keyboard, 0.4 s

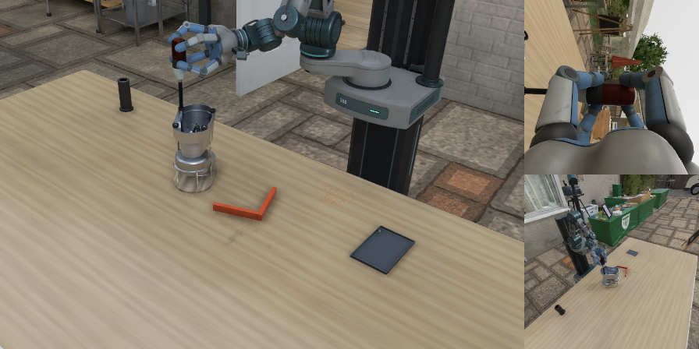R -199 543 1404, -87 4 -49, -37 -72 60, 46, tips 0 -31 156, 30 0 156, 0 34 155, -33 0 156. Base. Camera 888, 2 54 84, 100 -3 0

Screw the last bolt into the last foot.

> r5 s1 j1 x15
